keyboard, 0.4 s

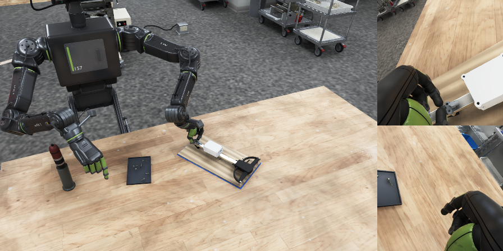R -327 806 755, 1 100 -2, 80 -2 -61, 57, tips 15 -2 125, 15 96 126, 6 43 74, -10 41 66, -22 39 59. L 42 870 990, 9 99 -8, -57 -2 -82, 0, tips 18 -37 106, 19 -54 108, 7 -44 65, -10 -42 58, -21 -41 52. Base. Camera 907, 0 62 79, 100 -1 0

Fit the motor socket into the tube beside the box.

L> f3 k1 q1 l7
